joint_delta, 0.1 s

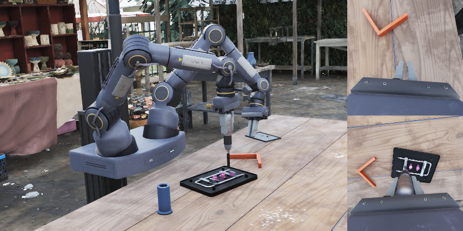R joints -7 45 33 81 -41 77 50, 495 -24 186, 1 0 -100, 0 -100 0, 35. L joints 12 32 -33 100 28 59 21, 397 363 63, 4 -46 -89, -98 16 -13, 9. Torso joints 455. Base. Camera 1277 -1398 583, -58 79 -21, 81 58 -6

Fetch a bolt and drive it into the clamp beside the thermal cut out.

R501499500502500499500465 L500513472450444480492501 B500500500
